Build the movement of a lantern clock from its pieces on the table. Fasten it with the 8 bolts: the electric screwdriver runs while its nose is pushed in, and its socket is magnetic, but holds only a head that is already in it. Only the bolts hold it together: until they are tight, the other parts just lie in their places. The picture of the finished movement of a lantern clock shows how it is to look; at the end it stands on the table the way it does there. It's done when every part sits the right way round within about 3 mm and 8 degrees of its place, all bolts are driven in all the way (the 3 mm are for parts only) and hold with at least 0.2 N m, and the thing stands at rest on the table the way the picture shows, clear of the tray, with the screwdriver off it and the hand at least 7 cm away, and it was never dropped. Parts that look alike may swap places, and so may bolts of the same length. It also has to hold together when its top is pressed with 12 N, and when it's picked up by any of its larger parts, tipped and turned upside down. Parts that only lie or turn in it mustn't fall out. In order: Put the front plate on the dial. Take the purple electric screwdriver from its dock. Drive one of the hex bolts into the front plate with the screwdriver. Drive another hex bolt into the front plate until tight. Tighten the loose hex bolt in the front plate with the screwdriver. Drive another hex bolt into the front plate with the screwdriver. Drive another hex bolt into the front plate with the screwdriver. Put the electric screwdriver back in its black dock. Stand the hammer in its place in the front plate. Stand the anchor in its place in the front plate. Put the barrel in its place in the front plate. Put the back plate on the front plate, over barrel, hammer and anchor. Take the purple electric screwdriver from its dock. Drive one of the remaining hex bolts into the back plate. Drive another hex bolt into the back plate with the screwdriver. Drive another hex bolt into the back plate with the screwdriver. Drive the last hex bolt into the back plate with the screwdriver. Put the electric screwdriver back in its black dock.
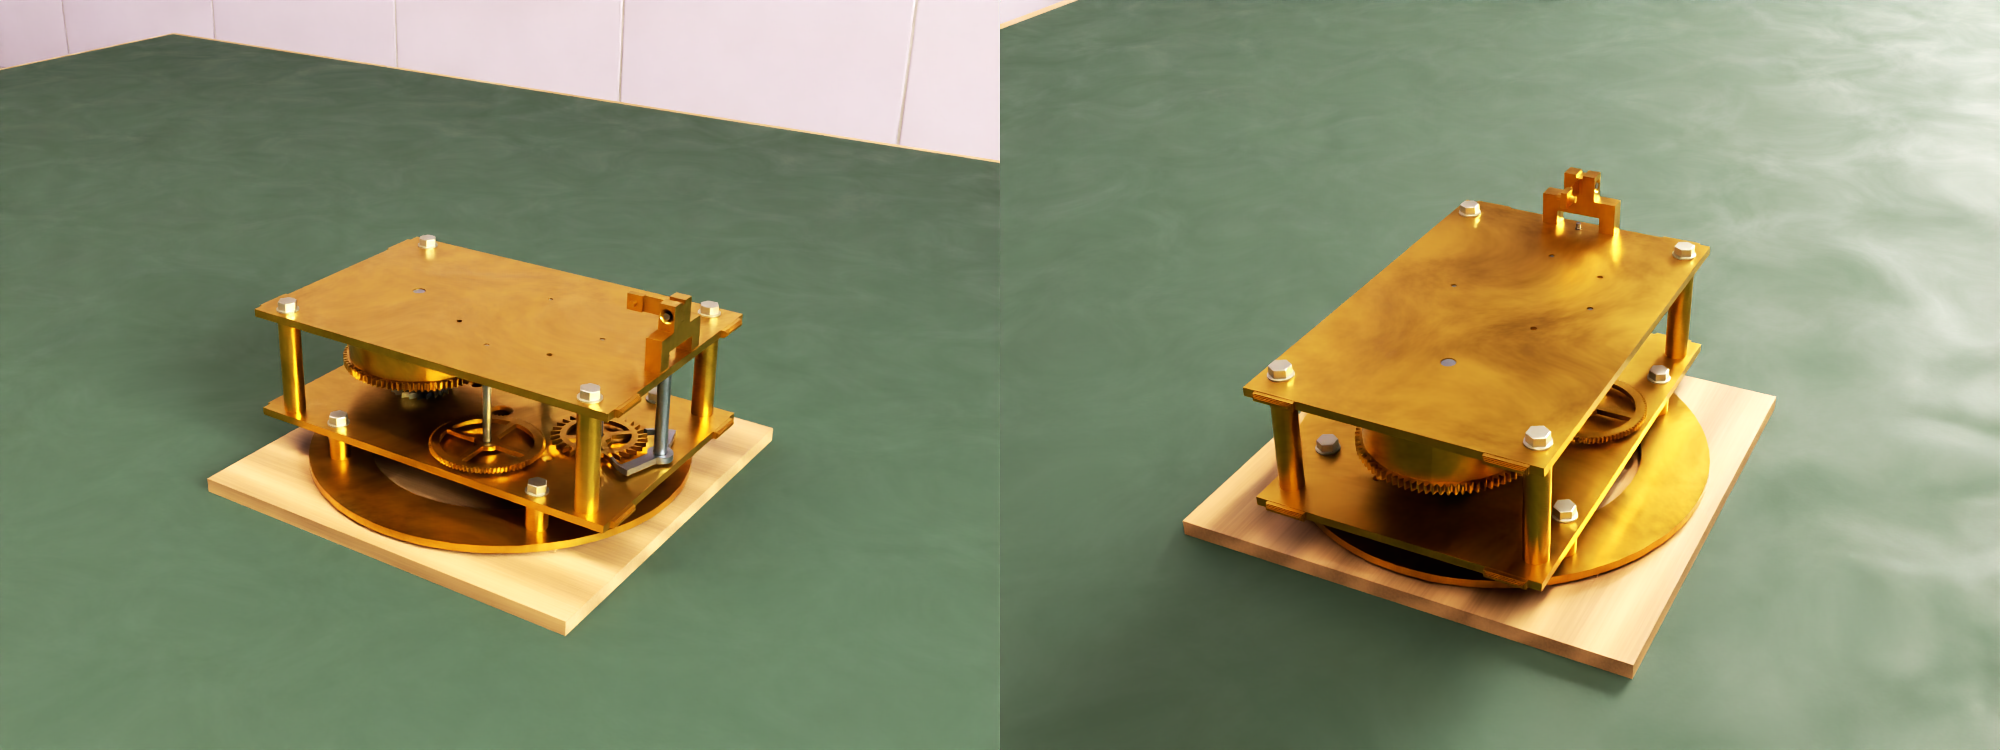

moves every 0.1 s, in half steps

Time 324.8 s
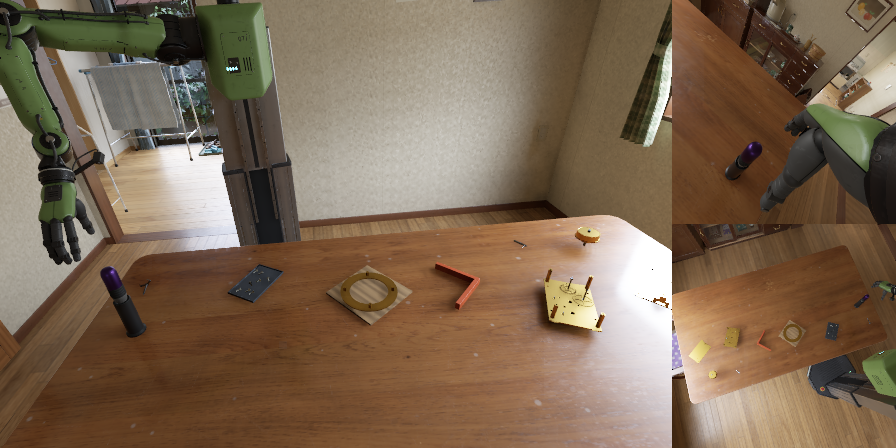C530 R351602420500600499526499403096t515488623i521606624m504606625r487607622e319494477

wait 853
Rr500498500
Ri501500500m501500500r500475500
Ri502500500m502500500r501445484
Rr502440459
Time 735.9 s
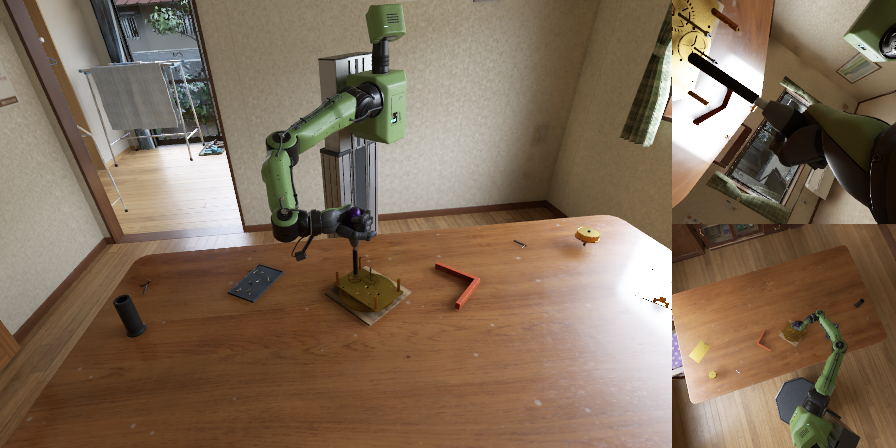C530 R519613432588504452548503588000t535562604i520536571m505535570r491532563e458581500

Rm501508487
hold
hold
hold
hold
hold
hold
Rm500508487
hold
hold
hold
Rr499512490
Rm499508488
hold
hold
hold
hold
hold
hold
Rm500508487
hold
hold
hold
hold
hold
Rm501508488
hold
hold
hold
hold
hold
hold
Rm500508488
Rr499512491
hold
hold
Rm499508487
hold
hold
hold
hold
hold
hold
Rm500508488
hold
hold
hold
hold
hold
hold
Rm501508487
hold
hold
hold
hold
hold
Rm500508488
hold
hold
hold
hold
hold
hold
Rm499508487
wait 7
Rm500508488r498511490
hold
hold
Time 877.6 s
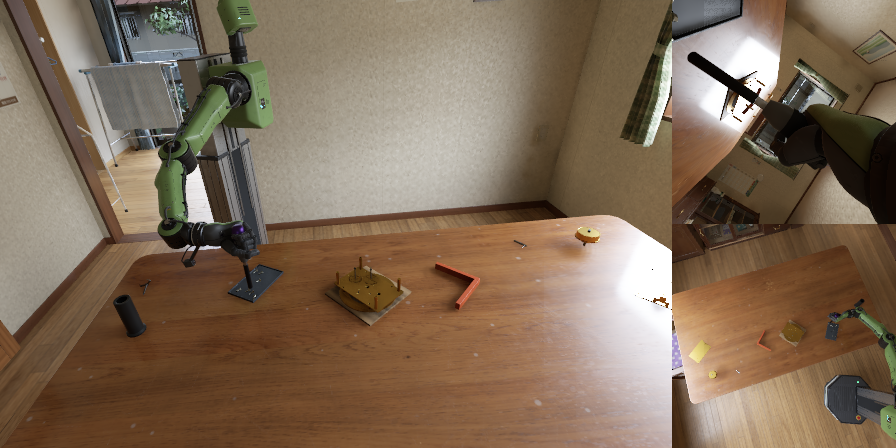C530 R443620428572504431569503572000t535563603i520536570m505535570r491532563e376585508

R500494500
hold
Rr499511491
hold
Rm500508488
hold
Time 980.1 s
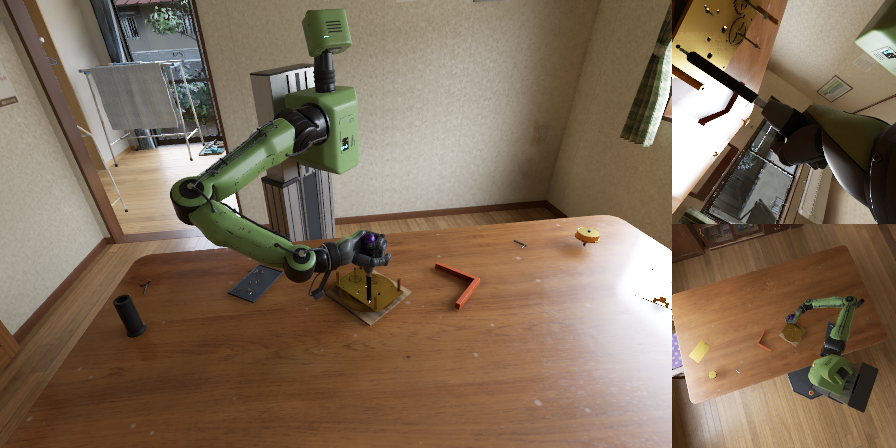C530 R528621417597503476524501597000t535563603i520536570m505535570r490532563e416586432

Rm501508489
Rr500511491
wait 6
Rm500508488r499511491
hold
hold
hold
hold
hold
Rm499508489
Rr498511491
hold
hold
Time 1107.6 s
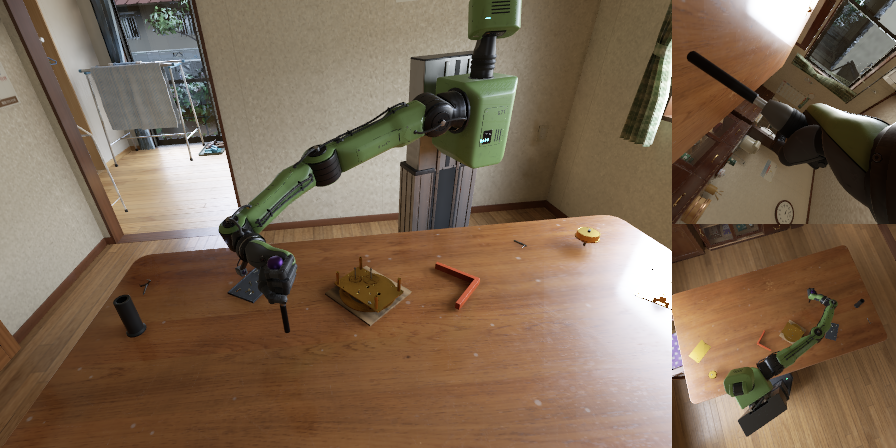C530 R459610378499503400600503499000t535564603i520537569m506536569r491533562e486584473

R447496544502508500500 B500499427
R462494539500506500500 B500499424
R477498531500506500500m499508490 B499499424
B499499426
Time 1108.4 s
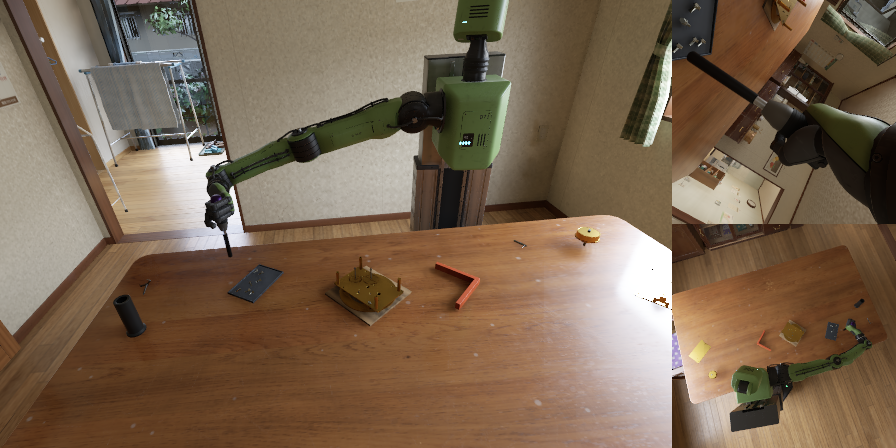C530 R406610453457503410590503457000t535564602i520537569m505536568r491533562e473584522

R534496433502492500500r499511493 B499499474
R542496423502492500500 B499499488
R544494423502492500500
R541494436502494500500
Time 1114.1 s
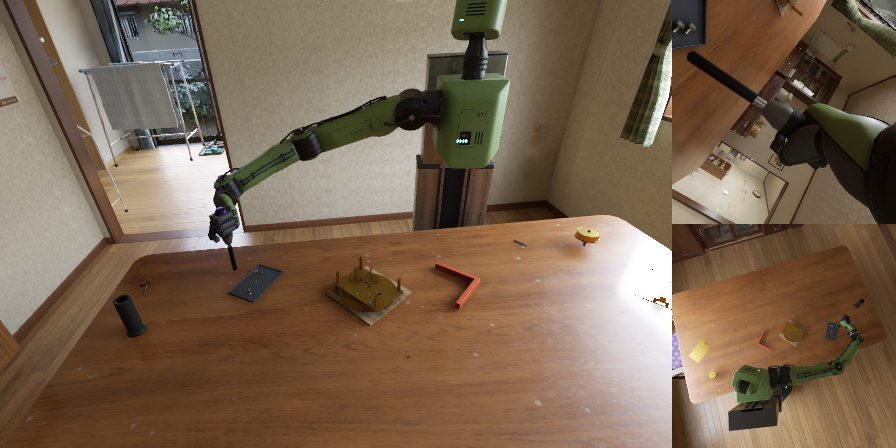C530 R410615440450503414586503450000t535564602i520537569m505536568r491533562e473586528

R475540492502526500500m501508490
R480532495502520500500
R488520495502514500500
R493508498
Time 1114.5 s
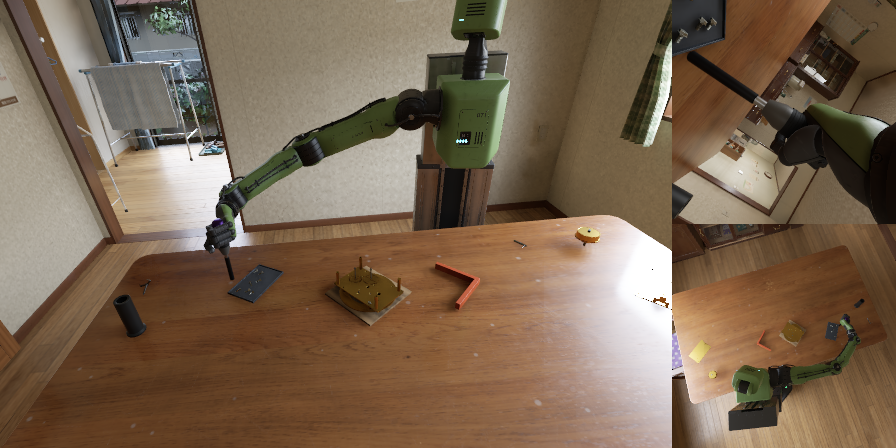C530 R406622440439503421579504439000t535564602i520537569m506536568r491533562e475591528

hold
R500498500
hold
Rm500508490
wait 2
Rm499508490
hold
R500502500
R500508500
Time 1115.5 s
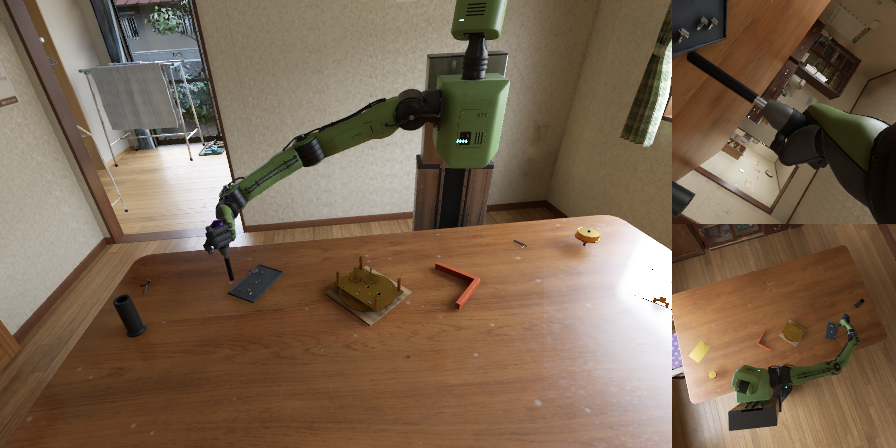C530 R406622440439503421579504439000t535564602i520537569m505536568r491533562e475592528

R500512500
R502506500
Rr499511492
hold
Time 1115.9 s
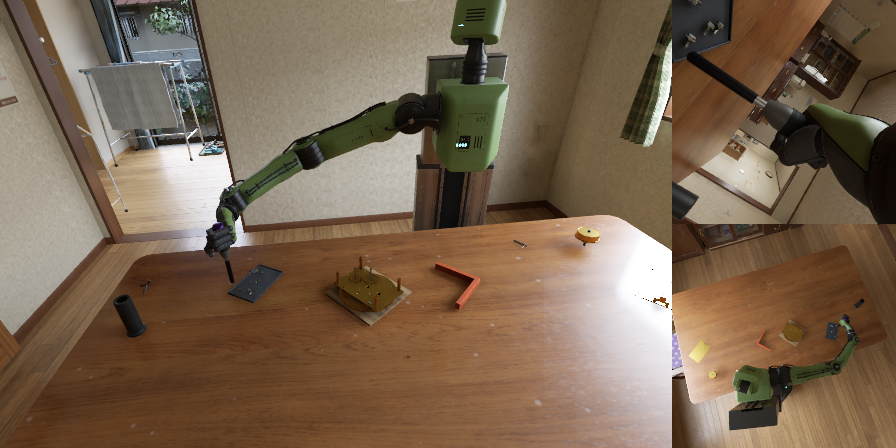C530 R406624439439504421579504439000t535564602i520537569m505536568r491533562e475594528

hold
Rm500508490
hold
Ri501508487
hold
Rm501508490
hold
hold
hold
hold
hold
Rm500508490
Ri501509488
hold
hold
hold
hold
Rm499508490
hold
hold
Ri502509488
hold
hold
Rm500508490
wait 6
Ri501509488m501508490
hold
hold
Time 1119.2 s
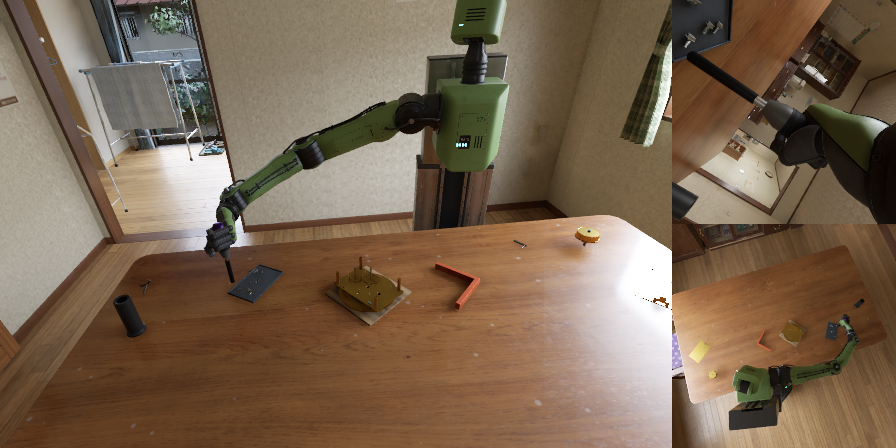C530 R406624439439504421579504439000t535564602i520537569m505536568r491533562e475594528

hold
hold
hold
Rm500508490
hold
hold
hold
hold
Rm499508491
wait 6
Rm500508490
hold
hold
hold
hold
hold
Rm501508490
hold
hold
hold
hold
Rm500508490r498511493
hold
hold
hold
hold
Rr499510492
hold
hold
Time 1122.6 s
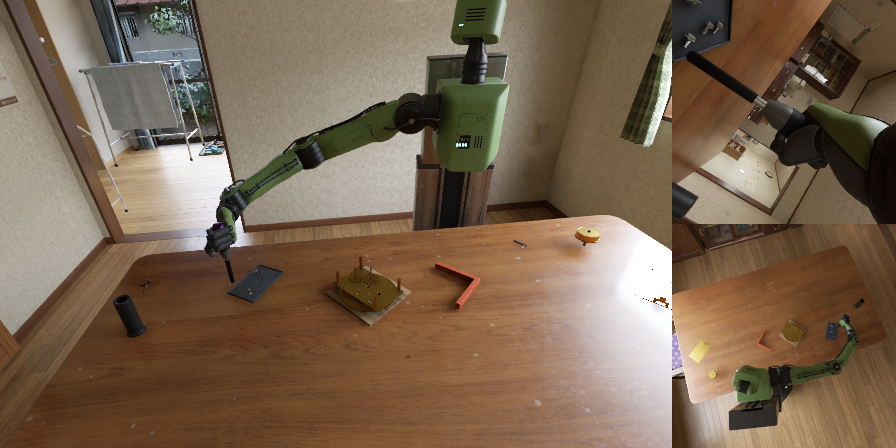C530 R406624439439504421579504439000t535564602i520537569m505536568r490533562e475594528

Rm499508490
hold
hold
hold
hold
Rm500508490
hold
hold
Rr500510492
hold
Rm501508490
hold
hold
hold
hold
hold
Rm500508490
hold
Rr499511492
hold
hold
Rm499508490r498510492
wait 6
Rm500508490
hold
hold
Ri502509488r500511492
Rm501508490
hold
hold
hold
hold
hold
Rm500508490
Ri501509488r498511492
hold
Rm499508490
hold
hold
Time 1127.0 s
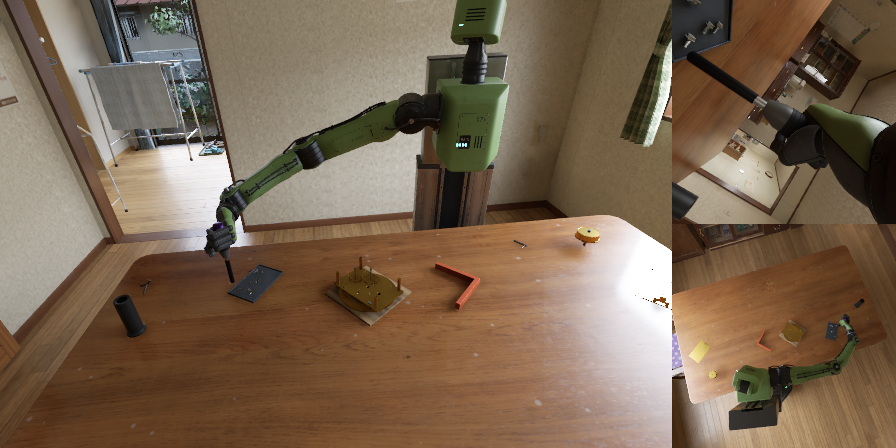C530 R406624439439504421579504439000t535564602i520537569m506536568r491533562e475594528

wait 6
Rm500508490
Rr499511492
hold
hold
Rm501508490
hold
hold
hold
R505502503
R509506504501498498500
R517514504501494498500
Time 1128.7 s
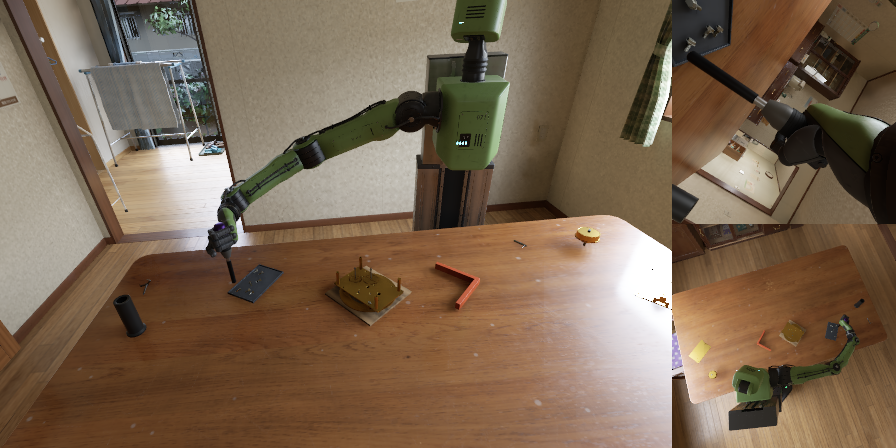C530 R407625440440504420580503440000t535564602i520537569m506536568r491533562e475593528

R522520505502492500500
R513520503502496500500m500508490
R505516503
R500512500502504500500
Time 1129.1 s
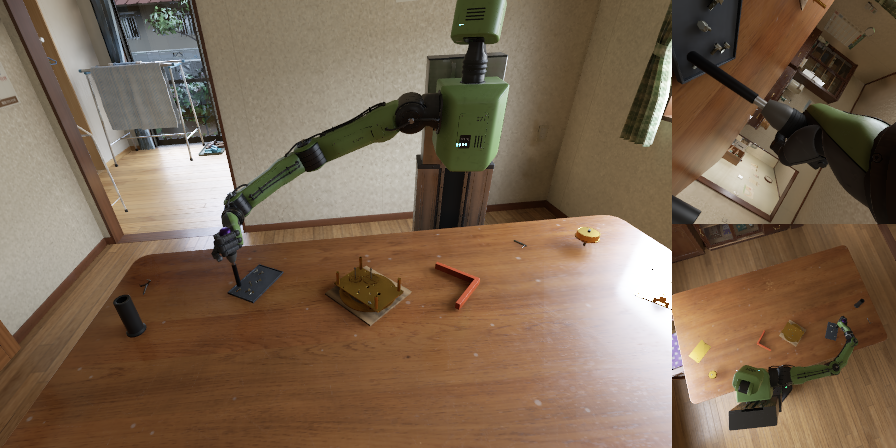C530 R409629440441504419581503441000t535564602i520537569m506536568r491533562e476596529

R500508500r500511492
R503504497m499508491
R503500495500502498500
R505498495
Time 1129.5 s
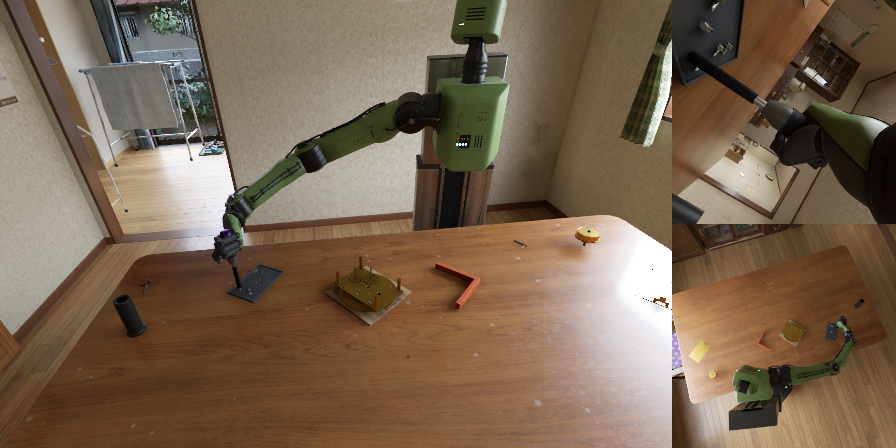C530 R410630440440504420580503440000t535564602i520537569m505536568r491533562e476597529

R507498496
R507498496502498500500r499511492
R507498496
R507496494
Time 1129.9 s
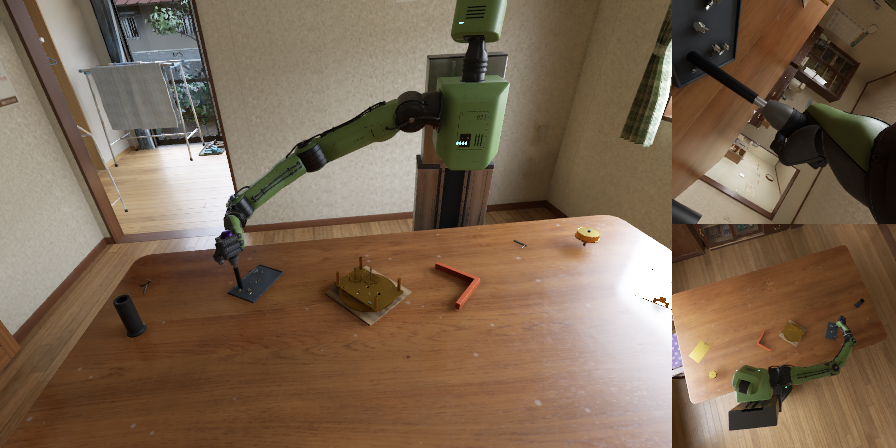C530 R411630439440505420580503440000t535564602i520537569m505536568r491533562e476597529

R507496494500498500500r498510492
R506498492
R506498492m500508490
R506498492
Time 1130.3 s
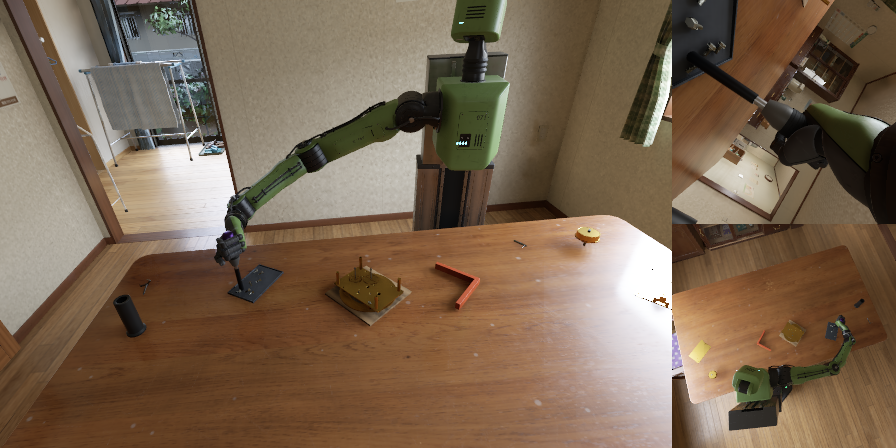C530 R412630437441504420580503441000t535564602i520537569m505536568r490533562e476597529

R506498492
R505498495502500500500
R501498498
R496498499502502500500
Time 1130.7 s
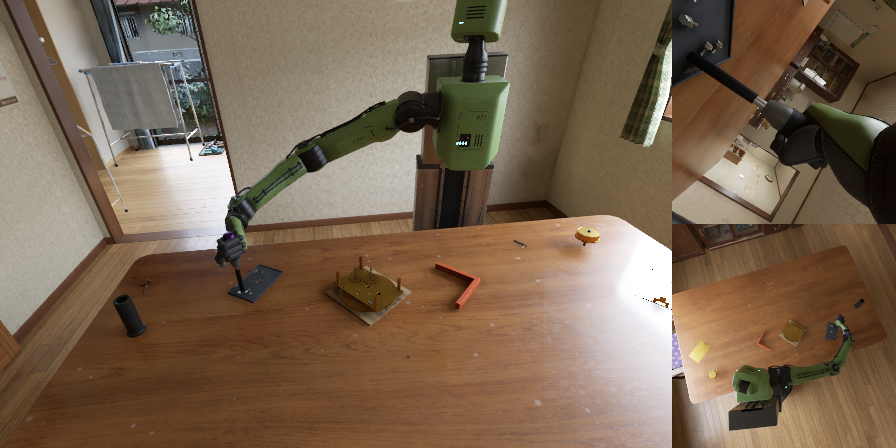C530 R413630436440504420580504440000t535564602i520537569m505536568r490533562e476597529

R494498500m501508490
R494498500500504500500
R494498500
R494498500500504500500
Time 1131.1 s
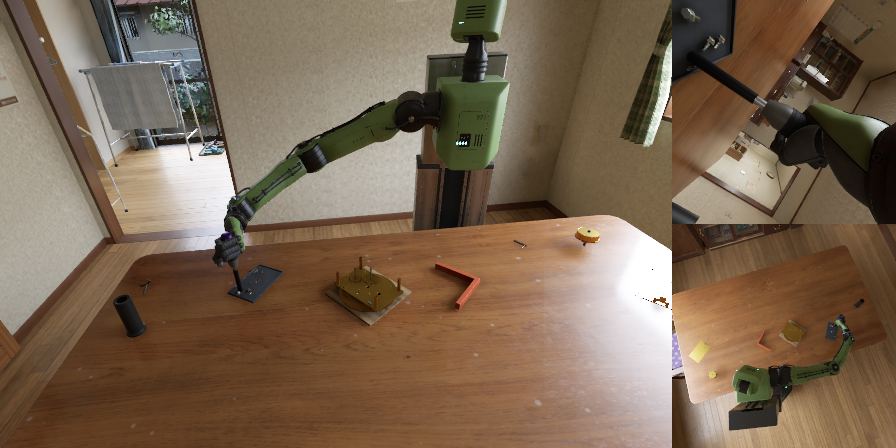C530 R411630436438504421579504438000t535564602i520537569m506536568r490533562e476597528

R494500500501504498500r500511492
R493498498501506498500
R493498498
R496498499500504500500i501509488m500508490
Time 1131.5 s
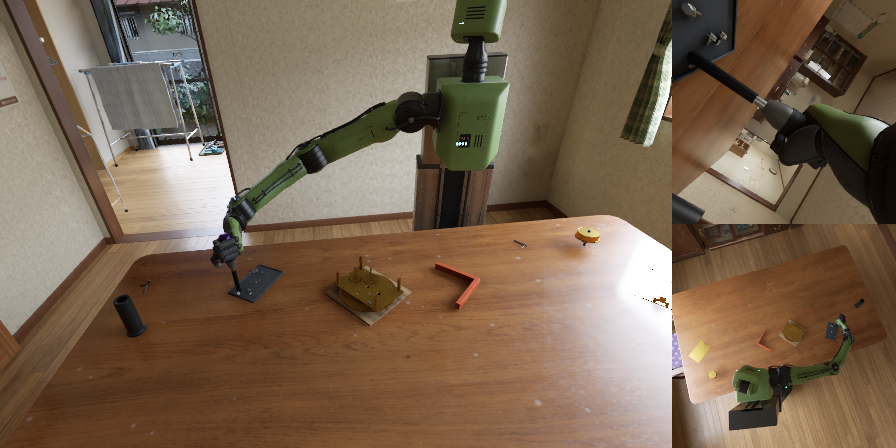C530 R409631436436505423577503436000t535564602i520537569m506536568r491533562e477598528

R494496501
R498486500500500500500
R502482500502496500500m499508490
R504474493502496500500r498510492
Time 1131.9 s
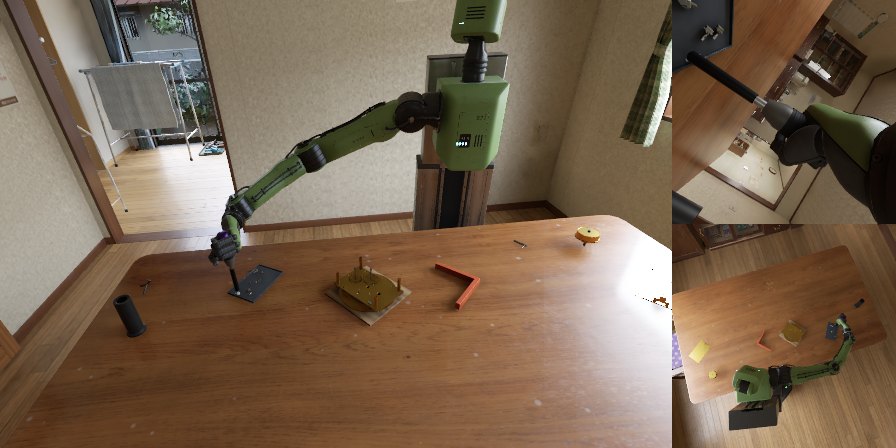C530 R409628436436504423577504436000t535564602i520537569m505536568r491533562e476597528

R507476488
R507480486
R504486491
R503492495500500500500
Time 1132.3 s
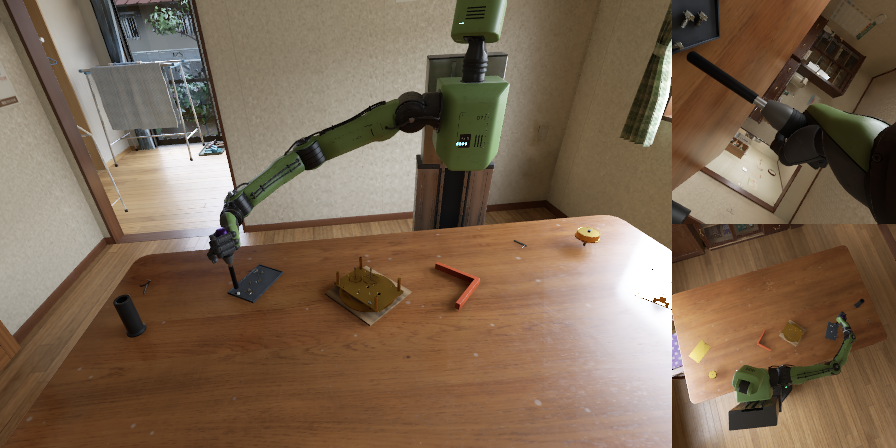C530 R409625433437505423577503437000t535564602i520537569m505536568r490533562e475594528

R502496500
hold
hold
Rm500508490
hold
Rr500511492
Rm501508490
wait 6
Rm500508490r498510492
hold
hold
hold
Rm499508490
hold
hold
hold
hold
Rr500511492
hold
hold
Rm500508490
hold
hold
Rm501508490
hold
Rr499510492
hold
hold
hold
Rr498510492
Rm500507490
hold
hold
